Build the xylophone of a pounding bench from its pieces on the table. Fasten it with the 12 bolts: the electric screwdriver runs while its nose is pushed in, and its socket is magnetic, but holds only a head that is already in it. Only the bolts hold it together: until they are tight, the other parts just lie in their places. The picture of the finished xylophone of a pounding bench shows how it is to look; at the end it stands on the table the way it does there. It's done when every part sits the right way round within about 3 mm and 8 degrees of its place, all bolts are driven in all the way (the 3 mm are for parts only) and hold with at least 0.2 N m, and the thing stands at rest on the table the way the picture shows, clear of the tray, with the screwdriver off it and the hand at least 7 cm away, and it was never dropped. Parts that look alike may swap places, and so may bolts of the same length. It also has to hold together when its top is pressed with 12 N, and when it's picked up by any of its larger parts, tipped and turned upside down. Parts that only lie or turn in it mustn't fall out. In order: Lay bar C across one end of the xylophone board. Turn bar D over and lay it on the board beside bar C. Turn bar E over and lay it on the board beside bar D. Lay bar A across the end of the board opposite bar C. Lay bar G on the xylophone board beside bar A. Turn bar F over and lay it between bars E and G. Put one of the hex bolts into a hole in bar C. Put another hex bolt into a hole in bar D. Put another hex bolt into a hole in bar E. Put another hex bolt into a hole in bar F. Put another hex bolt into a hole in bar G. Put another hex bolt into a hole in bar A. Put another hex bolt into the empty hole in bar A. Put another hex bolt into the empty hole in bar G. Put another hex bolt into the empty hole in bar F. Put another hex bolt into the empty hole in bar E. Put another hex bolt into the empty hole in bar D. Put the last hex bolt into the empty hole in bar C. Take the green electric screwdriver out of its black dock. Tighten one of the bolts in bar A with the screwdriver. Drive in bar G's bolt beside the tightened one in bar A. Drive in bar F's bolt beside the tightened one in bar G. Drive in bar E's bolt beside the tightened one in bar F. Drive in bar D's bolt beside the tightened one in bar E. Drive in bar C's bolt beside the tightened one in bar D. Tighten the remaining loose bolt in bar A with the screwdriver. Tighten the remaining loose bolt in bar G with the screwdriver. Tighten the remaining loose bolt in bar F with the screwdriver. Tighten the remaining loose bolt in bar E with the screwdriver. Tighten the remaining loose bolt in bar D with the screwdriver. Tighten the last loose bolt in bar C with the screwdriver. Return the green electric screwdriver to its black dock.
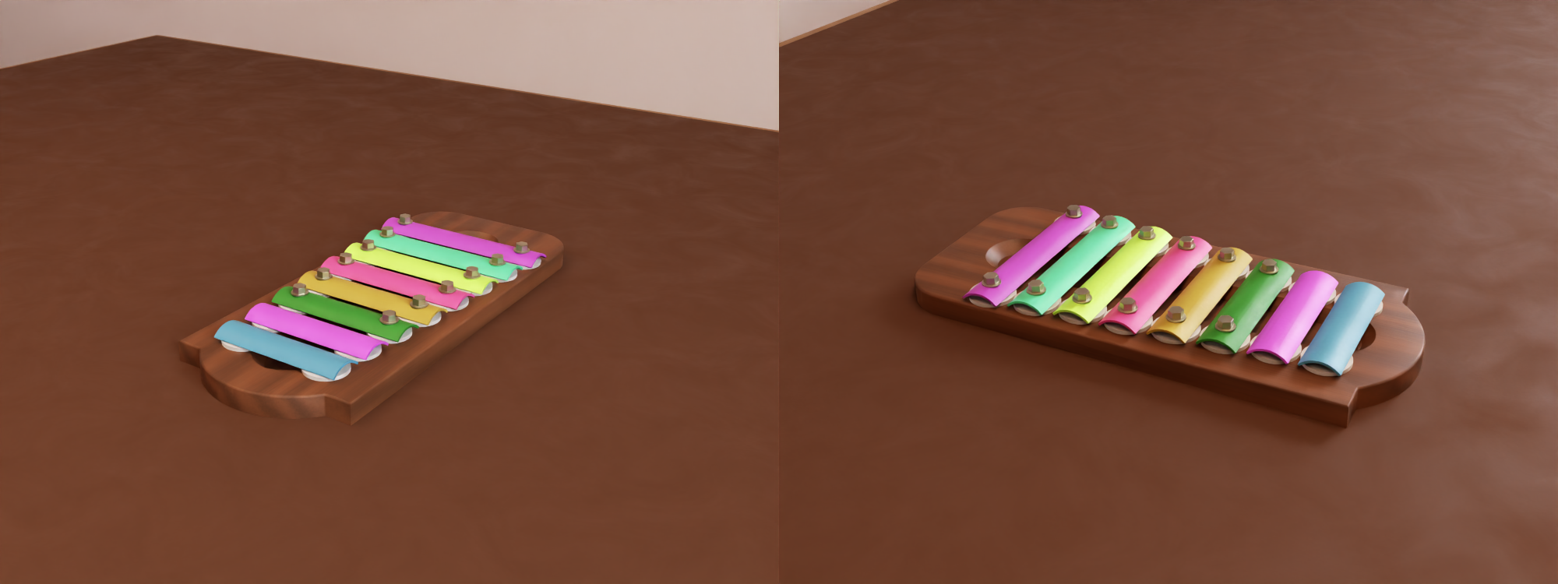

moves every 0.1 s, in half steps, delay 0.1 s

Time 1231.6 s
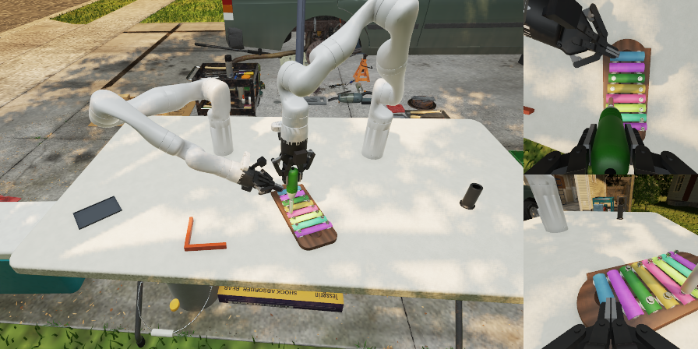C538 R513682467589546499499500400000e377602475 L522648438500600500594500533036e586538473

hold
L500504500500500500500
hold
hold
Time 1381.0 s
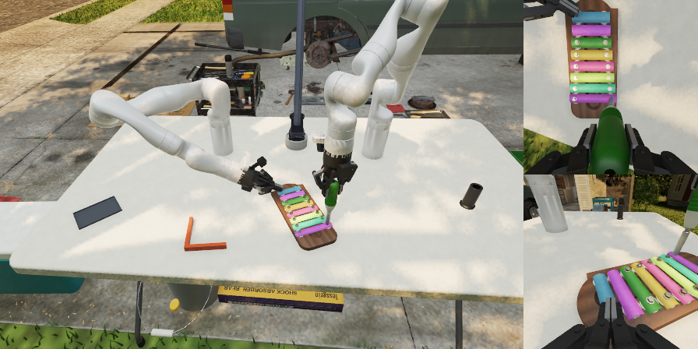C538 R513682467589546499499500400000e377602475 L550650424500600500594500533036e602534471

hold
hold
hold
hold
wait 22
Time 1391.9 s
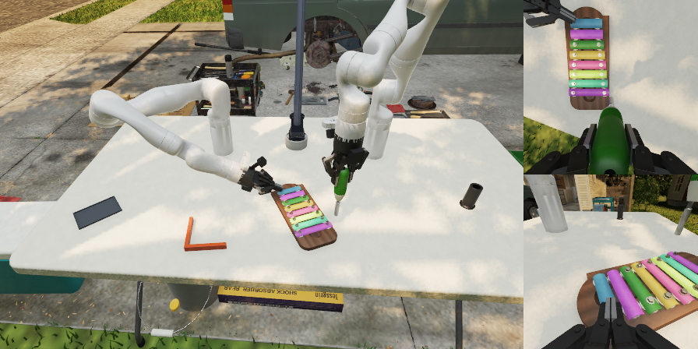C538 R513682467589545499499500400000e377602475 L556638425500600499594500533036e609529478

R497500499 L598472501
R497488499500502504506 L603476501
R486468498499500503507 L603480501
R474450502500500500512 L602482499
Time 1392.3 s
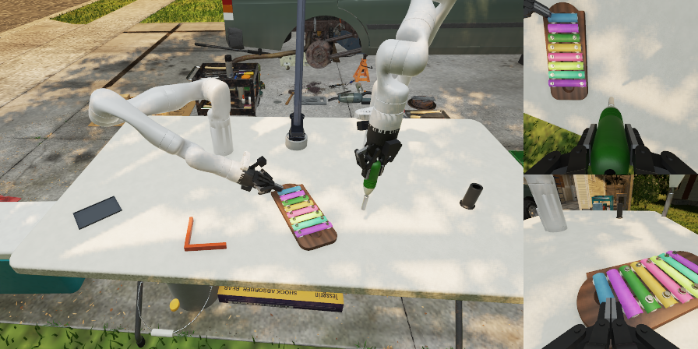C538 R513682467589546498498500400000e377600475 L577633424500600500594501533036e620524487

R448452499 L602484499
R432460502500500500508 L602486499
R420466499 L604488498e536494523
R420466501500498500506 L601488497
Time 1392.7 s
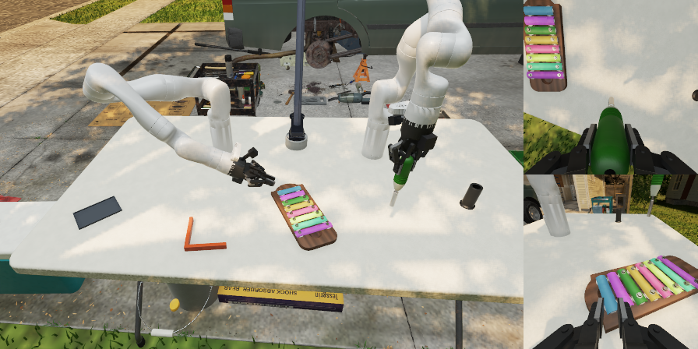C538 R504672467588547497497500400021e377581484 L601629424500600500594500533036e627522494

R425470501 L600488500
R432472502502498499503 L599488502
R448478503e506458535 L602490512
R464486500 L600492522
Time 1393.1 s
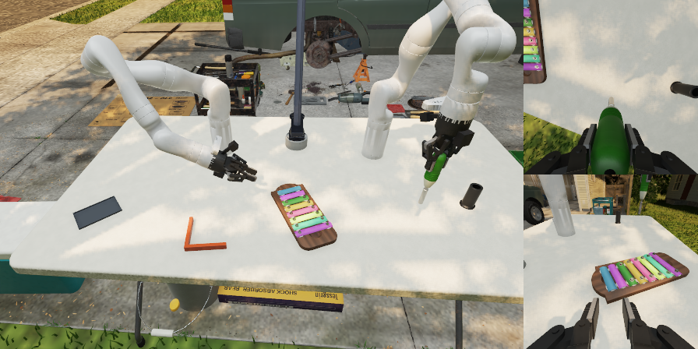C538 R488665467588547498498499400030e377566497 L622627424500600500594501533036e633521498

R483494502 L598494532499500498500
R493498499500500500500 L592496537
L593498544
L592498546
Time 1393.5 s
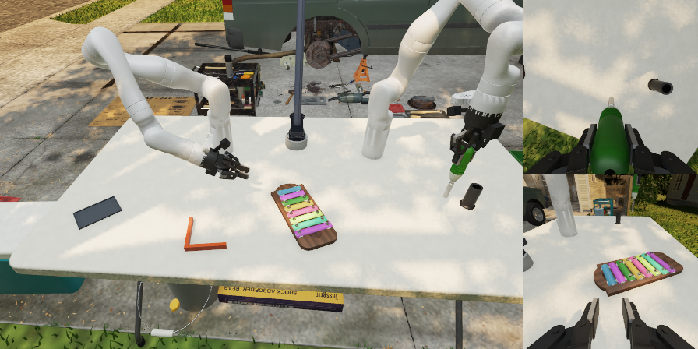C538 R483663468588547498498500400030e377563500 L640626429500600499595500533036e637520505

L590498547
L590500547
L590498547
L587498546e523502520
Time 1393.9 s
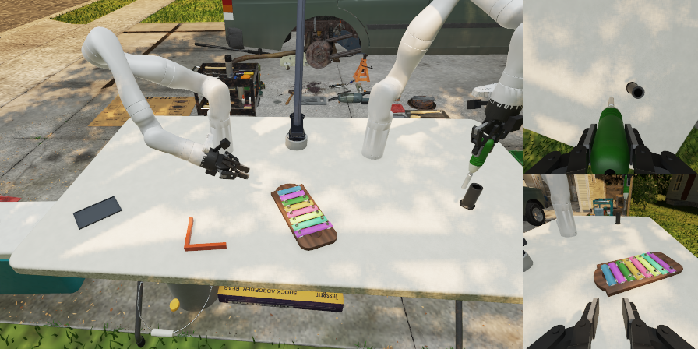C538 R483663467588547498498500400030e377563500 L662626440500600499595500533036e639519510

L569514535
L545536523
L519552511502500499500
L507556505
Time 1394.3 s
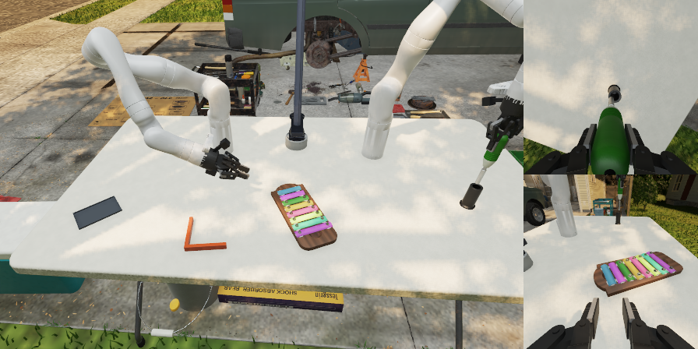C538 R483663467588547498498500400030e377563500 L676630447500600499595500533036e644520513

L500556500
L498558501
L498556501
L500554500
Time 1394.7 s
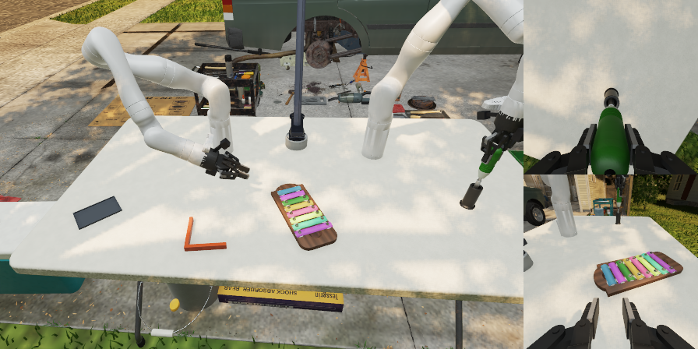C538 R483663467588547498498500400030e377563500 L678641448500600500594500533036e648522509

L500544500
L500534500
L499516498
L500506500
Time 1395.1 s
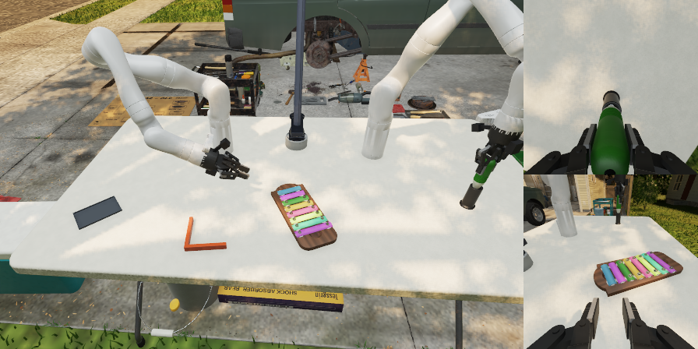C538 R483663467588547498498500400030e377563500 L678652448500600500594500533036e651524505

hold
hold
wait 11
L497500499501500502534
hold
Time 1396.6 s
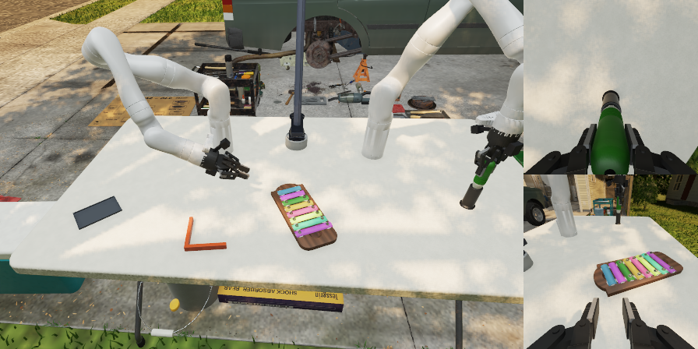C538 R483663467588547498498500400030e377563500 L678653448501600500594499533036e652524504

hold
hold
hold
hold
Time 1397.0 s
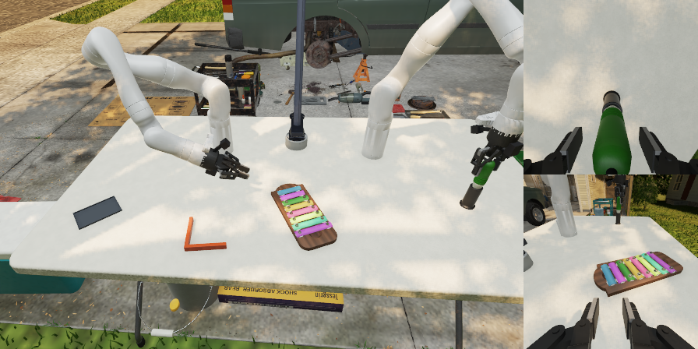C538 R483663467588547498498500400030e377563500 L677653448500600500594500533070e652524504

L501496502
L501486502
L502468499
L502444499
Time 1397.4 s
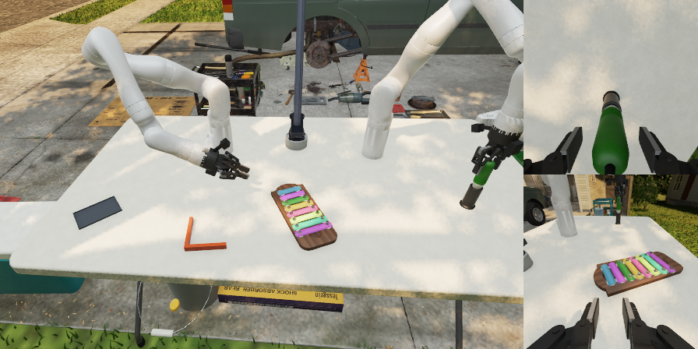C538 R483663467588547498498500400030e377563500 L678651448500600500594500533070e651524505

L500426500
L500418500
L498426501
L500444500
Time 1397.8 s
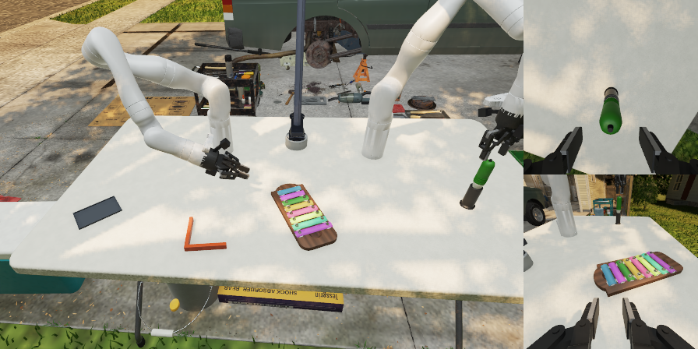C538 R483663467588547498498500400030e377563500 L678638448501600500594500533070e646521510

L502466499
L502486499
L500496500
hold
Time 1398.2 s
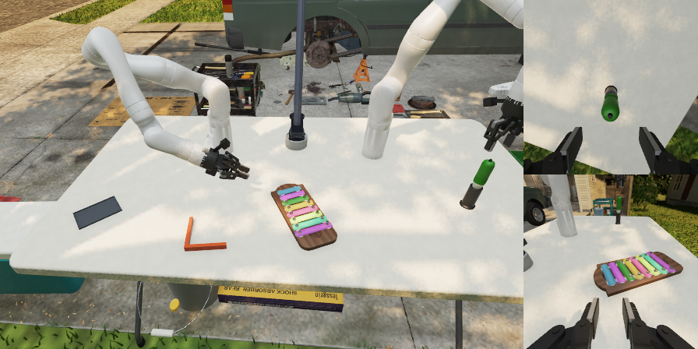C538 R483663467588547498498500400030e377563500 L678630448500600500594500533070e643520512

hold
L500500500
hold
hold
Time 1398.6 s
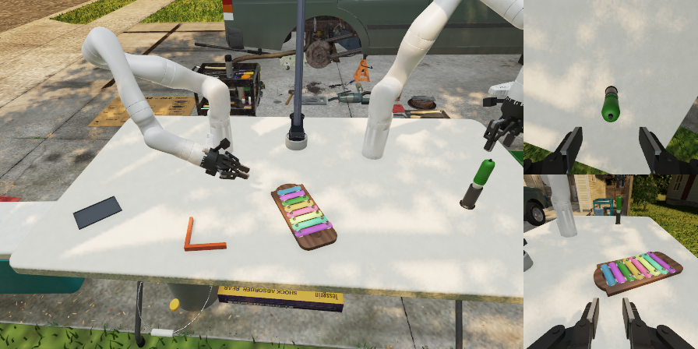C538 R483663467588547498498500400030e377563500 L678630448500600500594500533070e643520512

hold
hold
hold
hold
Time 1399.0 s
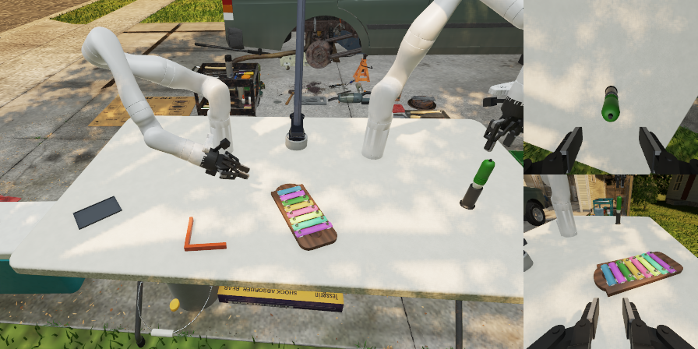C538 R483663467588547498498500400030e377563500 L678630448500600500594500533070e643520512

done
